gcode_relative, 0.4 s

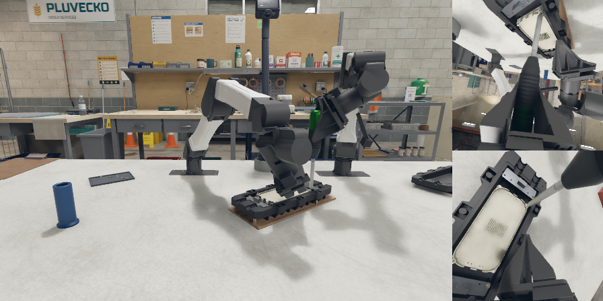R 391 40 72, -23 54 -81, 22 84 50, 2. L 332 89 193, -11 -83 -55, 99 -15 2, 35. Camera 1019 -143 312, -97 -3 -22, -3 100 0

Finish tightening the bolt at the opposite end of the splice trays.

T1 G91 G1 X-0.1 Y8.1 Z-15.2 A0.2 B-0.2 C0.5 S2.0
T2 G91 G1 X-0.9 Y0.3 Z-2.8 A-0.1 B-0.3 C0.0 S24.7
